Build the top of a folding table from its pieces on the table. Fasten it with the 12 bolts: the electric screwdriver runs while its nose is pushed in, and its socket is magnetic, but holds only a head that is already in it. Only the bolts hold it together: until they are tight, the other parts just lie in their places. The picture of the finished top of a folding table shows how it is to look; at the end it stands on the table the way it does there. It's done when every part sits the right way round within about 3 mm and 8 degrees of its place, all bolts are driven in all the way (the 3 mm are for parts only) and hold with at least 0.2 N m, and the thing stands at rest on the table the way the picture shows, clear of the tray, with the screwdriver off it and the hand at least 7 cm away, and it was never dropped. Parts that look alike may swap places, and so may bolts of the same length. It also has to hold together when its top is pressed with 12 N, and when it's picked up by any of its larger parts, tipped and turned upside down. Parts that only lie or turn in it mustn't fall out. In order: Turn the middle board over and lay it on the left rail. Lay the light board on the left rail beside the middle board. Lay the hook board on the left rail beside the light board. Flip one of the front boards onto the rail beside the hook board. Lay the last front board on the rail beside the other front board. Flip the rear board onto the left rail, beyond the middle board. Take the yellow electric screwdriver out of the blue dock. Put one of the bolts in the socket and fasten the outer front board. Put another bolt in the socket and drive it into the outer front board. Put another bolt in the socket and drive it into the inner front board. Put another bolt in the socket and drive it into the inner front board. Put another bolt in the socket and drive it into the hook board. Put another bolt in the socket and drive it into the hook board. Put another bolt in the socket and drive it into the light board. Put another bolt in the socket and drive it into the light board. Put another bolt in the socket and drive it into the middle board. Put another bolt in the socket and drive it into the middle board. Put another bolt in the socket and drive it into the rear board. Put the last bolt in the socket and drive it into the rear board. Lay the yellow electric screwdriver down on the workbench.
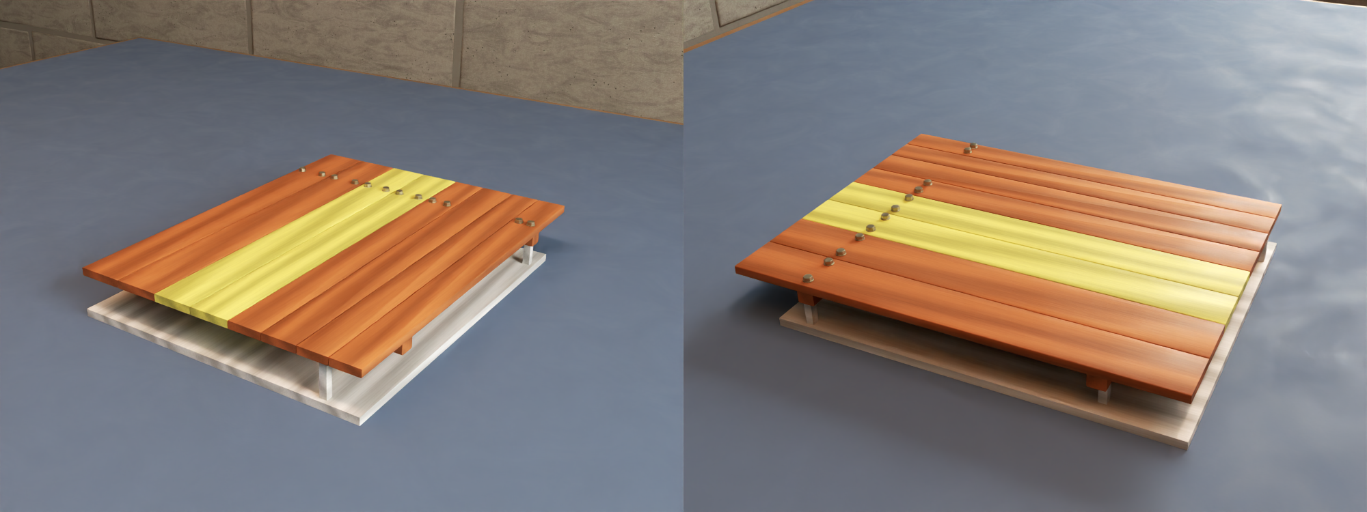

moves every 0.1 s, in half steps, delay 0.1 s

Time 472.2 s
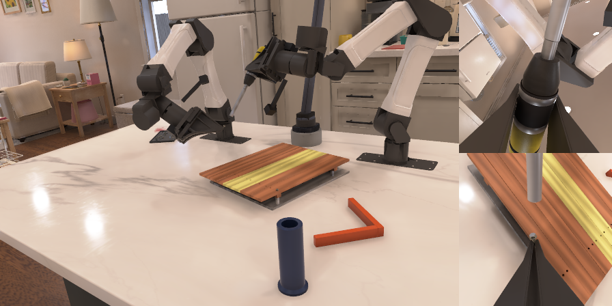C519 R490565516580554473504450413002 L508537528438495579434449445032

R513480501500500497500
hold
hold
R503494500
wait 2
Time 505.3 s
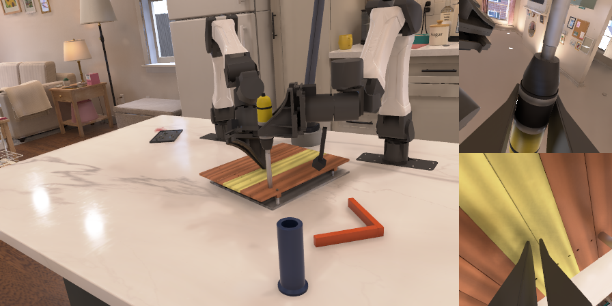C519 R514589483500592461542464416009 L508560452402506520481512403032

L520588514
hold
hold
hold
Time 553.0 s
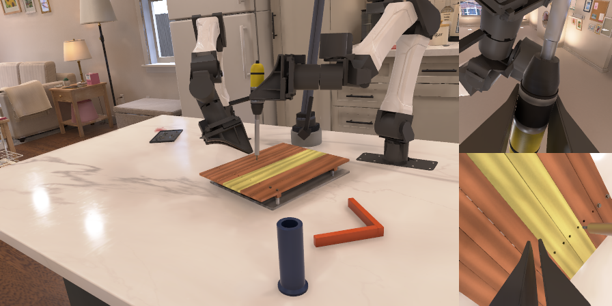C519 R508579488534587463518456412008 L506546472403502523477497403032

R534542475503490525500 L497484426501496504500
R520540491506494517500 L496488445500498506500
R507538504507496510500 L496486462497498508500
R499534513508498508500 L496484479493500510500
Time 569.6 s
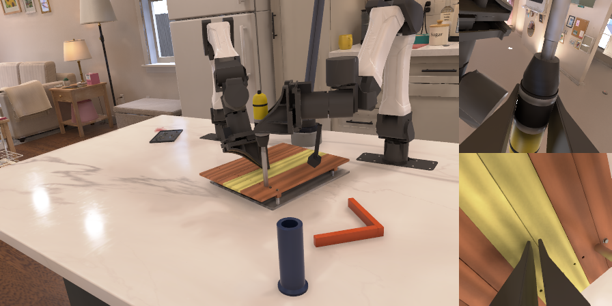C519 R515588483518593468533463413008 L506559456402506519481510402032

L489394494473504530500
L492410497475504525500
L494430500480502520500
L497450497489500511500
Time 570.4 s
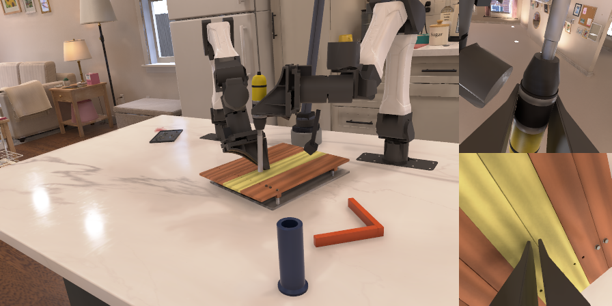C519 R515588483518593468533463413008 L505549456402502520480505402032

hold
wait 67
R487558530518498510500 L494456494
R489552528516500510500 L494454494
R494544523514498508500 L494452494489500511500
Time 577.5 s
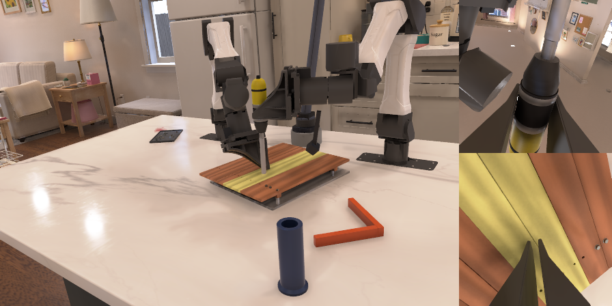C519 R515588483518593467533463413008 L506551456402505520480509402032

R494532517511500506500 L494452494
R493514513507500504500 L494452497
R490496510504498504500 L493452501486500511500
R483482514503496506500 L492454514482504513500
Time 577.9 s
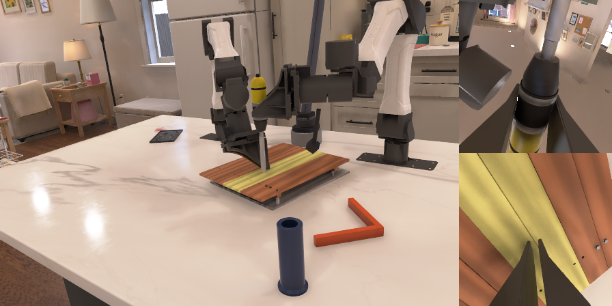C519 R515588483519593467533463413008 L506550456402505520480510402032

R467468518500496506500 L487458530476508516500
R446462526497494508500 L483462551472514517500
R429464537497490511500 L479466569466518520500
R417476552500488514500 L477468585460522523500
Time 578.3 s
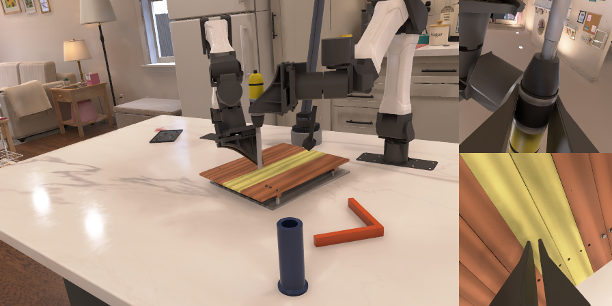C519 R509584486517594469537465414008 L504549462404504526474502403032

R410488565504486516500 L476470598455526526500
R404496571506486514500 L476470606453528527500
R402496569506488514500 L475472610452528531500
R405498572506490514500 L473474609455528534500
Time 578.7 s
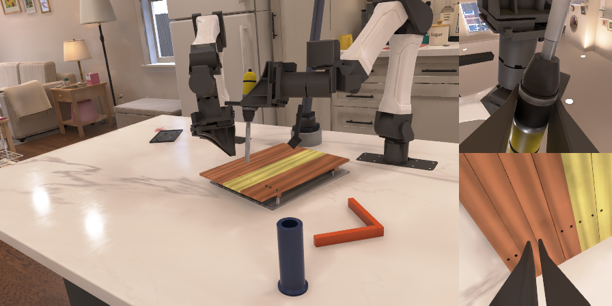C519 R492581497511595471548470418008 L501550482409505542458479412032

R410498576506490511500 L475476608456530535500
R411502581507490510500 L473476609458530540500
R410502579507492510500 L472480608459528541500
R414502584508492508500 L473484609462528544500
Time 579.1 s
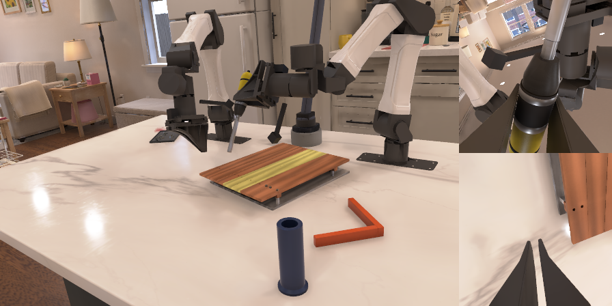C519 R473581511505597475555477420008 L497552504420505560445452431032

R417502589510494507500 L475482608465528544500
R421506593508494506500 L476482609468528547500
R425508592508496506500 L475480610470528547500
R431508595510496504500 L475476608475528548500
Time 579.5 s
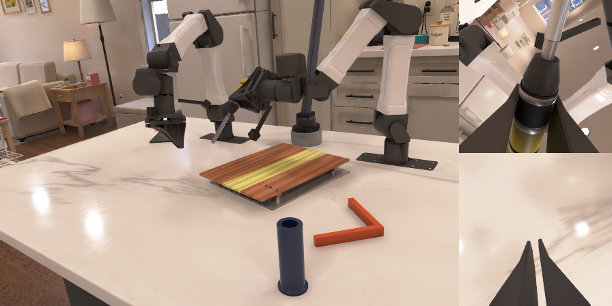C519 R456582527501598480560484422008 L495558526433507574444430456032

R435506599508498503500 L476472603479526550500
R441504602510498501500 L477470591483520548500
R446504605508500500500 L479470578487516544500
R451504606508500500500 L482464558490512538500
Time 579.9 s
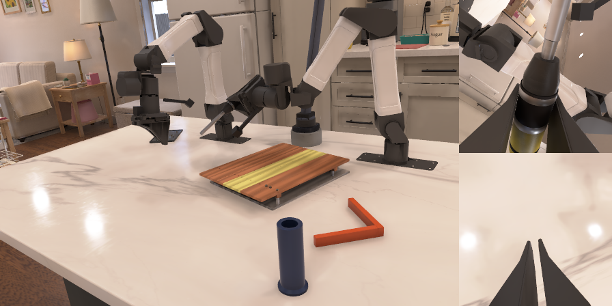C519 R442583546498599485561490422008 L492563546446509584451416477032

R453504612508502500500 L484458541494510534500
R459506612507502499500 L486452523
R466508613507504496500
R476510615506504494500
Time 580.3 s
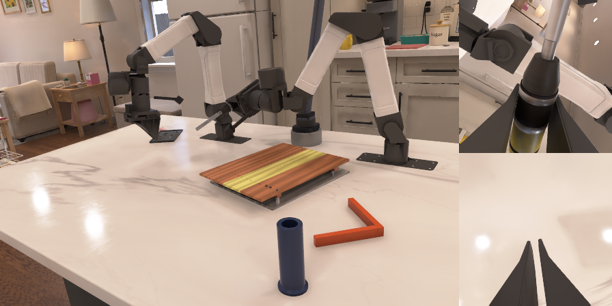C519 R432585566498599490560493420008 L491565554452509587456411485032

R483512619506506494500
R490516617506506494500
R496518612504506493500
R502520598503506492500 L489446506
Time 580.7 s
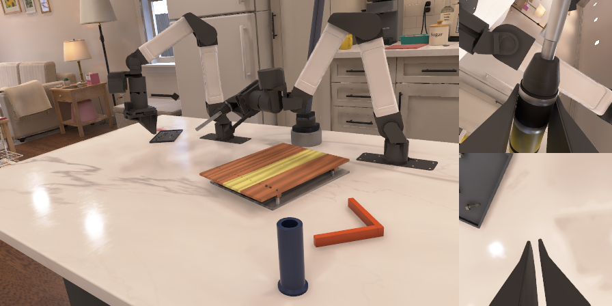C519 R427586589499600493556495418008 L491566554452509587456412485032

R506524582501506493500
R506526562503504494500
R506526542501502496500
R503524525
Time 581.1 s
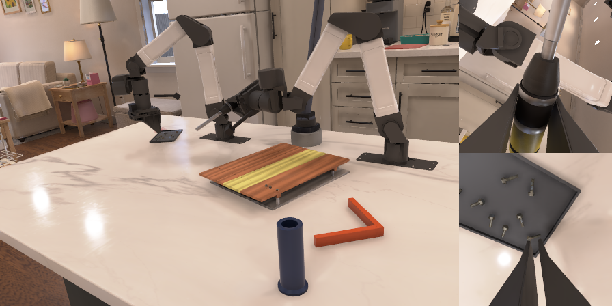C519 R427591605503600494553494415008 L492566555452509587456412485032

R503522511501500499500
hold
R501508504
hold
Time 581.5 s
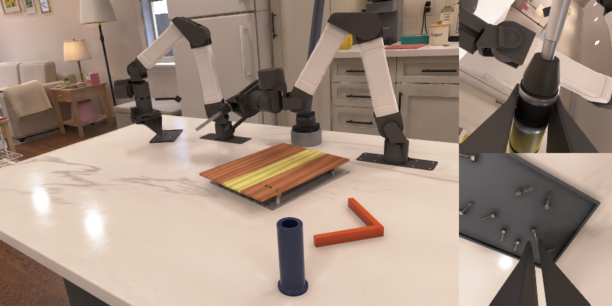C519 R428594608504600494552493415008 L492566555452509587456412485032

hold
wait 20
R500508503
R500512500
R500514500
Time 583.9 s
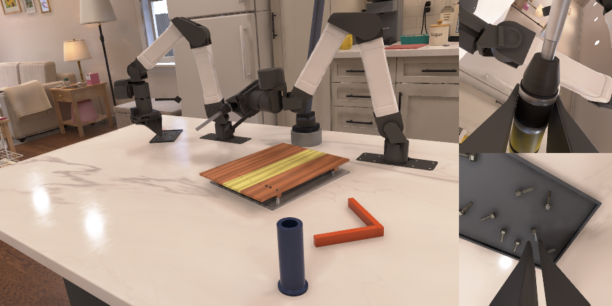C519 R428595608503600494552493415008 L492566555452509587456411485032

R500516500
R500516500
R501514501
hold
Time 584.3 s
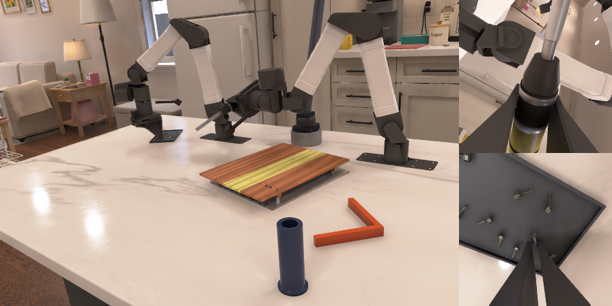C519 R427597608504600494552493415008 L492566555452509587456411485032

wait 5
R500504500
hold
hold
hold
hold
R500506500
R500508500
R501508501
hold
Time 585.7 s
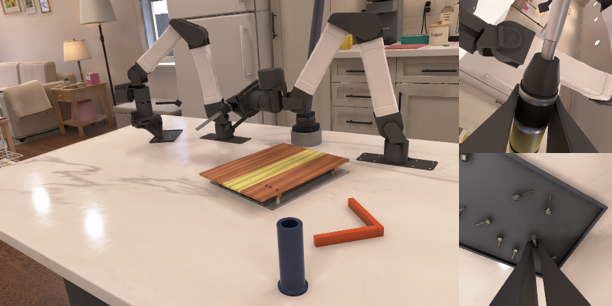C519 R427598608504600494553493415008 L492566555452509587456411485032

R501506499500500500497
hold
R503506500501500499497
hold
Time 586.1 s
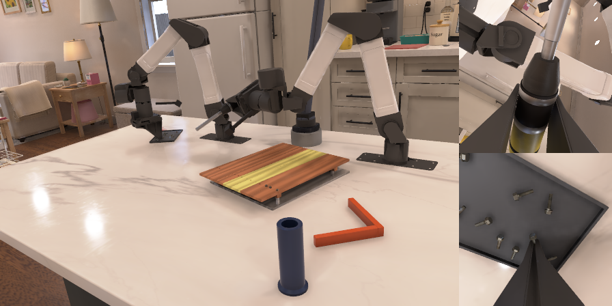C519 R427598608503600494552493415002 L492566555452509587456411485032

hold
R501506501500500500505
hold
hold
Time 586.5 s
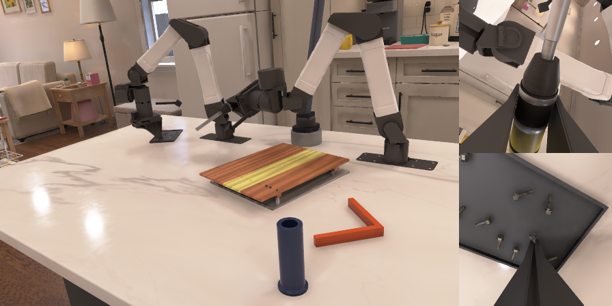C519 R427598608503600494552493415001 L492566555452509587456411485032

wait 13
R503504500
R503500500
R501494501
R501486501
R499476493499500501500
R496468482496500501500
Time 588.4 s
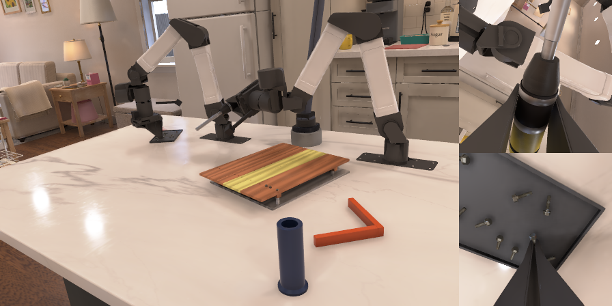C519 R428597608505600494552493415002 L492566555452509587456411485032

R496464465490502501500
R499466445486502500500
R503468426480502497500
R507468411476504493500
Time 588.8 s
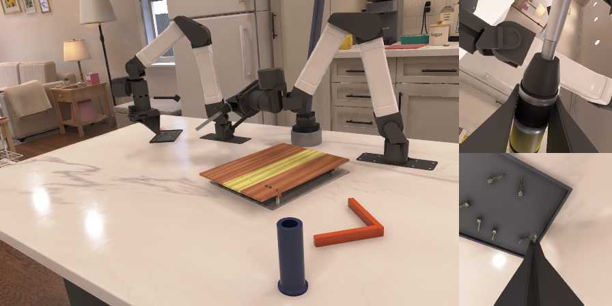C519 R428591600504599487552487415002 L492566555452509587456411485032

R513468400473504490500
R520468390472504489500
R528470387472504486500
R532472388472504483500
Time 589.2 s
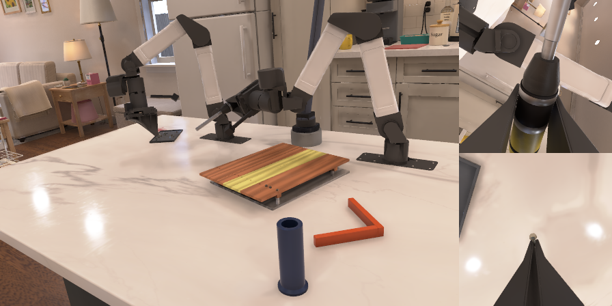C519 R431585579511594469548468418002 L492566555452509587456411485032

R541472391472504480500
R547472394475504477500
R554474395477502472500
R562476398479500467500
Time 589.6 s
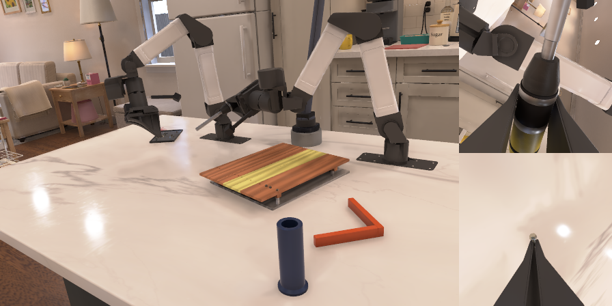C519 R438581558522585452540447425002 L492566555452509587456411485032

R565478407480500466500
R568478418480500466500
R568482435484500467500
R565484452489498472500
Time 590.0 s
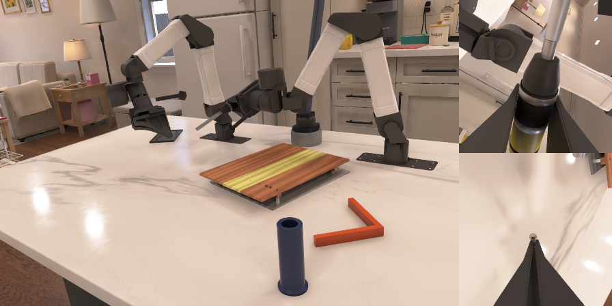C519 R451576540539570441527430434002 L492566555452509587456411485032

R555488470493498479500
R545488483496500487500
R531488494497500494500
R520490500496500499500
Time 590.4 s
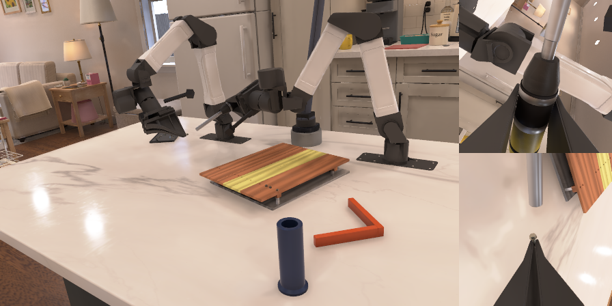C519 R461574535548562439518424437002 L492566555452509587456411485032

R510494501
hold
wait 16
R506498500
R508498503500500500500
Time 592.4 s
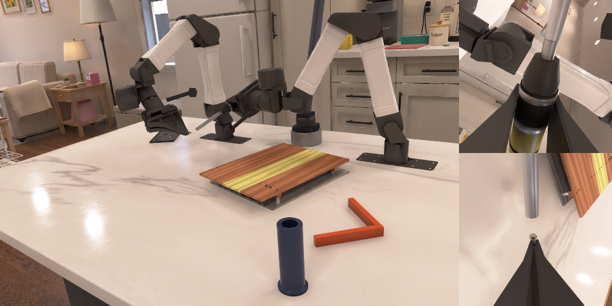C519 R462573535549562438518423438002 L492566555452509587456411485032

R513496504
R513496504
R516498504
R513498504
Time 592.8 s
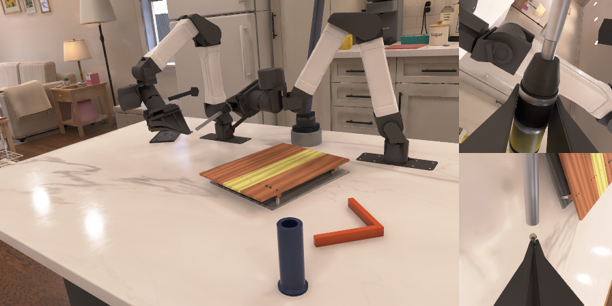C519 R464572536548562438518424438002 L492566555452509587456411485032

R510498504
hold
hold
hold
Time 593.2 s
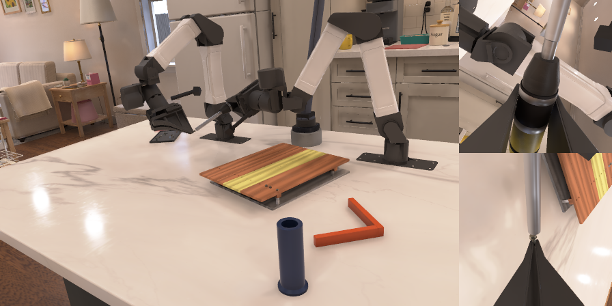C519 R466572537549562438518424438002 L492566555452509587456411485032

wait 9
R504498501
R506496503
R506496503
R507498501
R508496503501500499500 L486450500
